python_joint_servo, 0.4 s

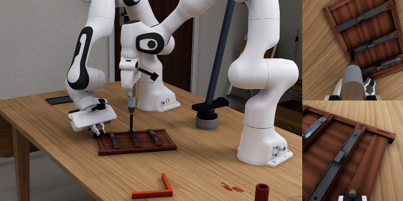R joints 10 29 10 133 86 44 24, 483 -107 38, -7 76 -64, 100 9 0, 2. L joints -63 -13 118 132 16 44 -1, 356 -68 206, -1 0 -100, 71 71 -1, 32. Camera 1359 1529 774, -54 -78 -31, -83 56 2
right.servo_j([0.180, 0.507, 0.166, 2.326, 1.505, 0.764, 0.423])
right.gripper.move(0.002)
left.servo_j([-1.092, -0.218, 2.053, 2.297, 0.280, 0.765, -0.024])
left.gripper.move(0.032)

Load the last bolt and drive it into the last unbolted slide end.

right.gripper.move(0.000)
left.servo_j([-1.098, -0.227, 2.059, 2.297, 0.288, 0.771, -0.030])
left.gripper.move(0.000)
